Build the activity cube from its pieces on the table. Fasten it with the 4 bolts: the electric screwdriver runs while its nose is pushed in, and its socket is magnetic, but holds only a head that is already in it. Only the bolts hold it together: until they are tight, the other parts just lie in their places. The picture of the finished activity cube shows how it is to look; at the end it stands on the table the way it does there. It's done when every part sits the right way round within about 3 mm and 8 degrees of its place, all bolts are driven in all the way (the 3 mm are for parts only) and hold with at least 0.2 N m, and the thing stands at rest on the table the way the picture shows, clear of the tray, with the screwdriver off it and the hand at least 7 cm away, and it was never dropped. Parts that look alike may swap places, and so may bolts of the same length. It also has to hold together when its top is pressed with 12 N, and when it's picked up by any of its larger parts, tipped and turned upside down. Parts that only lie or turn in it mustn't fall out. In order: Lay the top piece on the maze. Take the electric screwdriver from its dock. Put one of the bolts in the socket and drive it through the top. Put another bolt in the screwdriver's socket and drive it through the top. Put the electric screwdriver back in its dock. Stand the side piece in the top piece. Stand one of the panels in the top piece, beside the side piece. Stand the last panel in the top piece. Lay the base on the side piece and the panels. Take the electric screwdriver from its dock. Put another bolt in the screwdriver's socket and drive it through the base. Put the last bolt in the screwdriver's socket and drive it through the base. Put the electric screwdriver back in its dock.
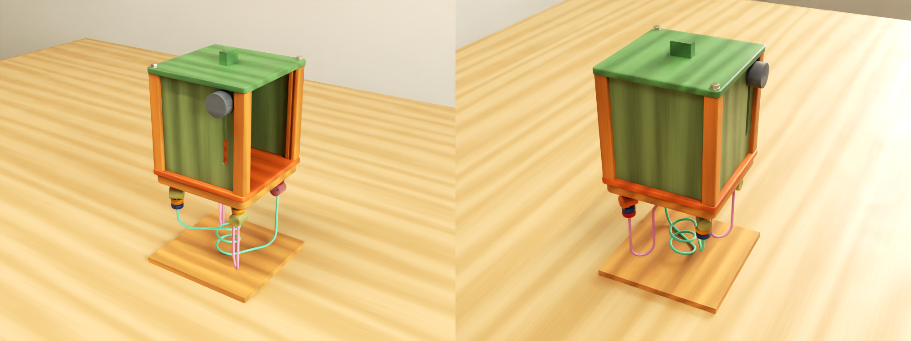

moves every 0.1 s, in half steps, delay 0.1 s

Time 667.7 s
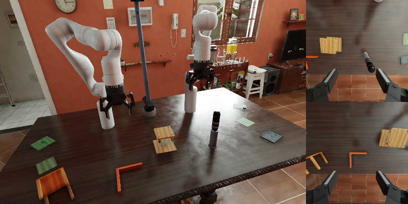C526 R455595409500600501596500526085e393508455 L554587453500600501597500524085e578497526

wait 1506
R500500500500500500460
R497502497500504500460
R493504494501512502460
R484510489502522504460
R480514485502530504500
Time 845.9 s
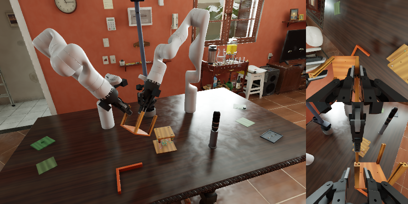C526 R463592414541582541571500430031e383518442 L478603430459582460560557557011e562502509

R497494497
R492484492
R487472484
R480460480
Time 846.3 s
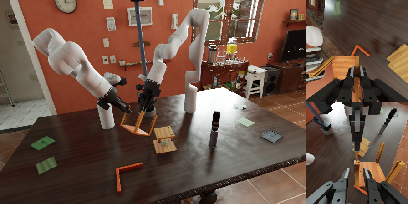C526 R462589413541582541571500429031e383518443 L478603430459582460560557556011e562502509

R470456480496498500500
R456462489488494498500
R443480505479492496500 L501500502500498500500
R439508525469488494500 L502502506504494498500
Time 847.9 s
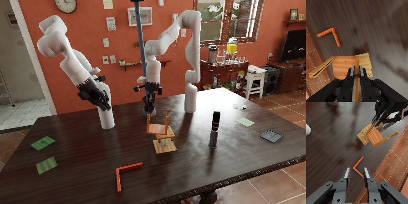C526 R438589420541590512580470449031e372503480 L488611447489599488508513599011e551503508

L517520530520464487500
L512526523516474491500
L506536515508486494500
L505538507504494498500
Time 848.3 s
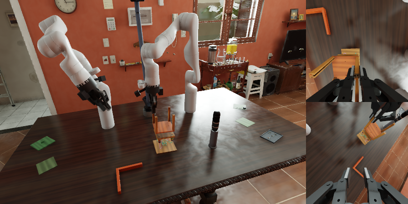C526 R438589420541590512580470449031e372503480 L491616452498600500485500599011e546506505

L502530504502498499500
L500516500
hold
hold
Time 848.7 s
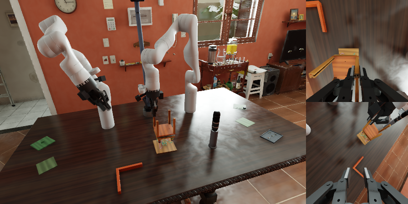C526 R438589420541590512580470449031e372503480 L491621453499600501484499599011e544507502

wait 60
L501504497
L501510497497500499500
L501512497
L498510501
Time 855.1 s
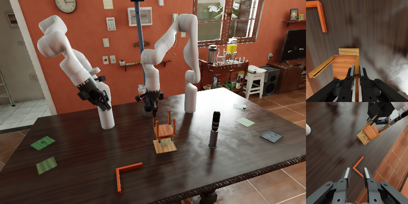C526 R438589420541590512580470449031e372503480 L491622453499600500484499599011e544507502

L500508500
L501508502
L500504500
hold
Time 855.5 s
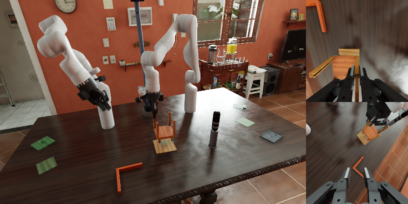C526 R438589420541590512580470449031e372503480 L491624453499600500484500599011e544508502

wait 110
L500502500500500500521
hold
hold
hold
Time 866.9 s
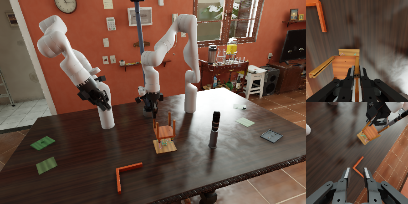C526 R438589420541590512580470449031e372503480 L491624453499600500484500599018e544508502

L500500500
hold
L500496500
L500482500
L500464500
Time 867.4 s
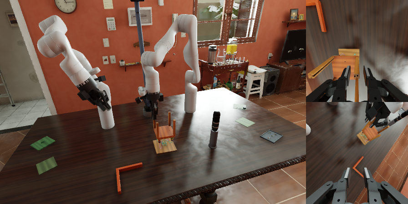C526 R438589420541590512580470449031e372503480 L491624453499600500484500599032e544508502

L504446498
L510440498500502500478
L534440498500504500500
L560448498500508500500
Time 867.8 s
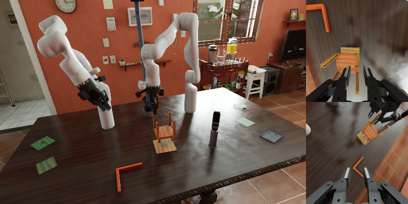C526 R438589420541590512580470449031e372503480 L492614453499600499484500599032e546505505

L587462495500510500500
L600476498502514499500
L606480498502514499500
L603478501502514499500
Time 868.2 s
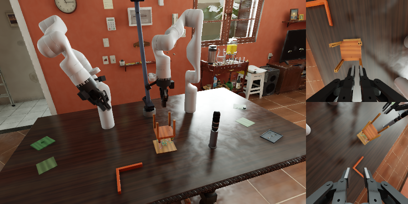C526 R438589420541590512580470449031e372503480 L509606452499600499492501600009e556501512

L607478499500512500500
L608480497500512500500
L609480496502514499500
L608482497502514499500
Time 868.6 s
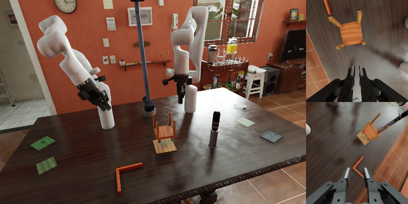C526 R438589420541590512580470449031e372503480 L531601452499600499502501600009e565498521

L609486496502514499500
L608490499500514500500
L608494499499512498500
L606496498499512498500
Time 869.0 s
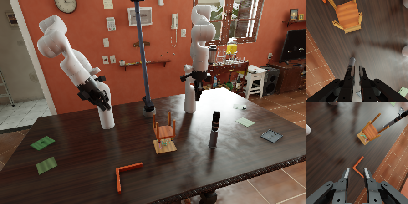C526 R438589420541590512580470449031e372503480 L554598451498600500512500599009e570496526

L605500496502514499500
L605502496502514499500
L605502496502514499500
L606504498499514498500
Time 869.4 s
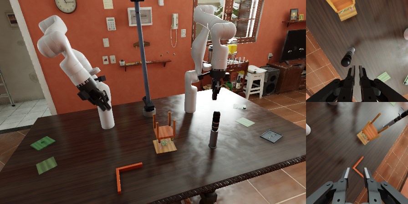C526 R438589420541590512580470449031e372503480 L576597450499600500522501597009e574497526

L605510496499514498500e520506480
L603514497500512500500
L606522498502512499500
L606528498499512498500
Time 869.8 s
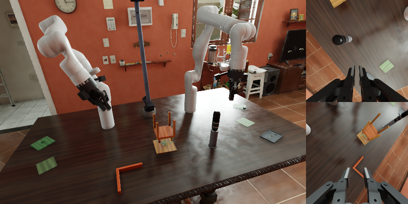C526 R438589420541590512580470449031e372503480 L598599450499600500532501595009e579498522

L601536497499514498500
L600544498500512500500
L592554497500512500500
L586562497499510498500
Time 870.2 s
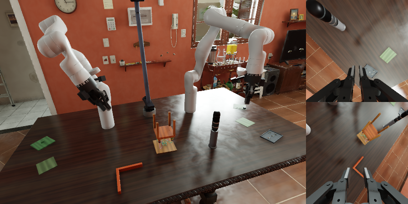C526 R438589420541590512580470449031e372503480 L620606449499600500541500591009e589502516

L576570495499510498500
L573576497499510498500
L569580498500508500500
L569580498499508498500
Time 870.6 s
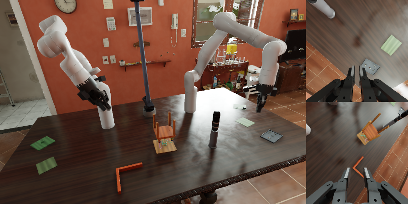C526 R438589420541590512580470449031e372503480 L637621449499600500548500588009e601508508

L571584497499508498500
L574584499499510498500
L572584501500510500500
L568580501499508498500
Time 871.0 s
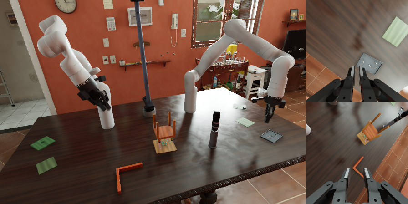C526 R438589420541590512580470449031e372503480 L652639448499600500553500585009e614518502

L555576500499506498500
L538566501499504498500e546544491
L519554498
L506540499
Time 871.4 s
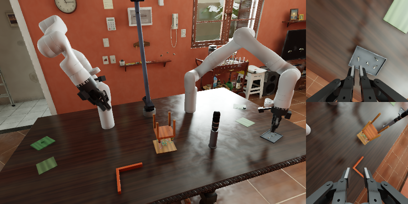C526 R438589420541590512580470449031e372503480 L664655449499600501558500582009e626529498

L497522499
hold
hold
L500498500
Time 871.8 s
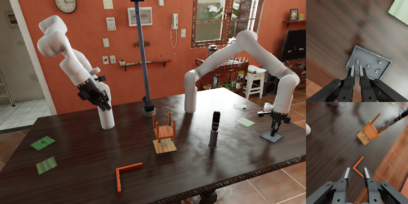C526 R438589420541590512580470449031e372503480 L665660449500600500558500582009e628532497

hold
hold
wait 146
R503500501498500501527
R517502504496496500500
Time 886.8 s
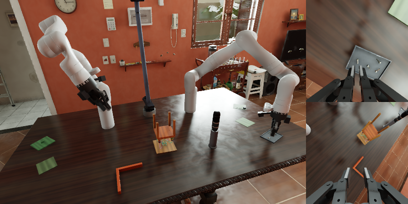C526 R438589420541590512580470449031e372503480 L665660449500600500558500582009e628531497

R536502508493490499500
R560506513489482500500
R579508516485478500500
R594510520480474500500
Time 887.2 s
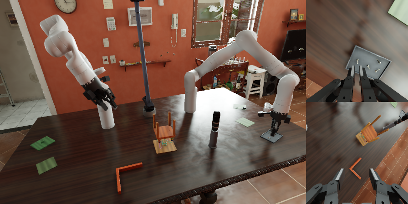C526 R444590422541591510584468456058e374502480 L665660449500600500558500582009e628531497

R599510518478472501500
R605510520478470501500
R607510521478470501500
R605510522478470501500
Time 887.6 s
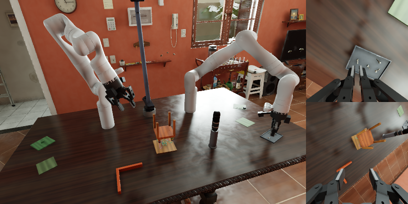C526 R465593425538592505591464478058e381502475 L665660449500600500558500582009e628531497

R605510520478470501500
R604510518478470501500
R605510522478468501500
R605510520478470501500
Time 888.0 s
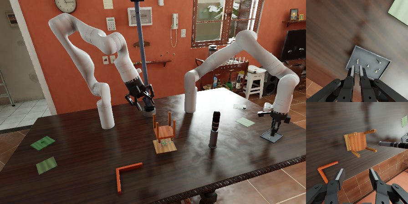C526 R487595430537593500593463504058e392502467 L665660449500600500558500582009e628531497

R604510518479470502500
R606508517477470503500
R606510517478470505500
R606510517478470505500
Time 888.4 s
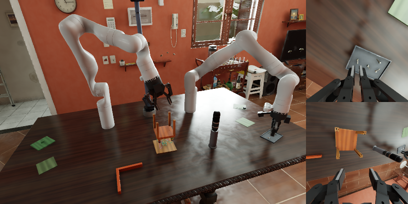C526 R508597433535593495590468530058e408505458 L665660449500600500558500582009e628531497

R606508517478470505500
R608508518480470504500
R609510520481470506500
R609512520479470507500
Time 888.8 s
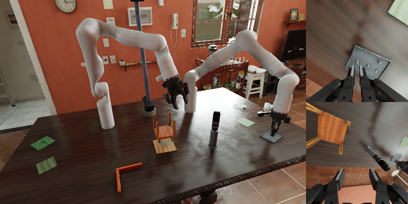C526 R530599437533594489581477553058e428511452 L665660449500600500558500582009e628531497

R610510522479470507500
R608512518479470507500
R603516516479470507500
R591524513483474505500
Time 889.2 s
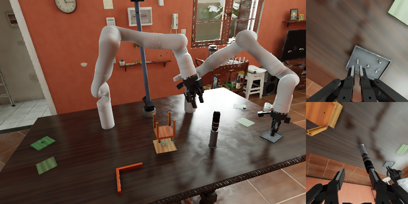C526 R553601441531594484568490573058e451520451 L665660449500600500558500582009e628531497

R575530507486482504500
R549536496493490503500
R526532495
R509520492497500499500
